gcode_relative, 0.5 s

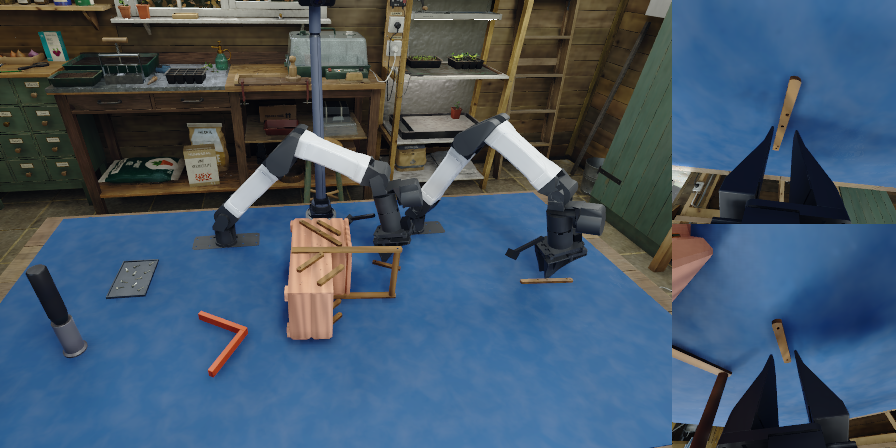R 235 155 38, 16 29 -94, -87 49 0, 27. L 357 572 38, 2 34 -94, -100 9 1, 26. Camera 1113 -134 744, -82 14 -55, 15 99 2

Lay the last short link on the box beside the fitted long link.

T1 G91 G1 X2.4 Y2.9 Z-20.6 A-0.1 B0.0 C-0.3 S26.8
T2 G91 G1 X-0.8 Y2.8 Z-19.9 A-0.2 B0.3 C0.0 S26.4
